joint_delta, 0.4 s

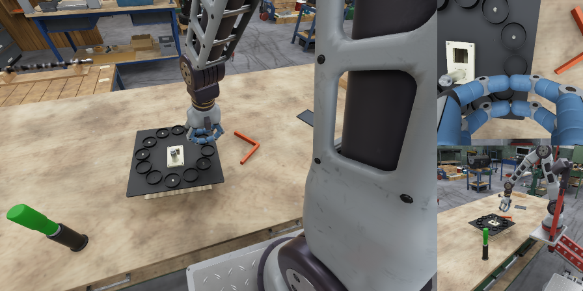R joints -14 17 129 -4 26 107, 712 96 180, 15 0 -99, 1 -100 0, 0, tips 18 -7 130, 18 6 129, -18 8 130, -18 -8 131. Torso joints 405. Base. Head -16 48. Camera 289 168 614, 64 -18 -74, -27 -96 0

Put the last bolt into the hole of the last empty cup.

R387543439496570774500t500502500i500499500m500497498r500504498 B500500500
